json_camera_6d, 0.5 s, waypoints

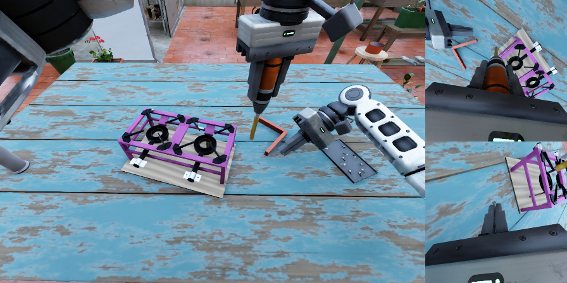R 207 26 500, -72 62 31, -70 -63 -34, 2. L 97 -97 331, 1 64 77, -95 23 -19, 34. Base. Head 0 50. Camera 468, 0 -64 -77
{"right": {"position": [0.207, 0.026, 0.500], "rotation": [0.013, 0.462, -0.887, -0.696, -0.633, -0.340], "gripper": 0.002}, "left": {"position": [0.097, -0.097, 0.331], "rotation": [0.298, 0.730, -0.614, -0.954, 0.232, -0.188], "gripper": 0.034}, "base": [0.000, 0.000, 0.000], "head": [-0.001, 0.871]}

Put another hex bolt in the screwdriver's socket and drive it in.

{"right": {"position": [0.145, 0.025, 0.481], "rotation": [-0.197, -0.181, -0.964, -0.465, -0.848, 0.255], "gripper": 0.000}, "left": {"position": [0.098, -0.095, 0.331], "rotation": [0.304, 0.730, -0.613, -0.953, 0.234, -0.194], "gripper": 0.024}, "base": [0.000, 0.000, 0.000], "head": [-0.001, 0.871]}
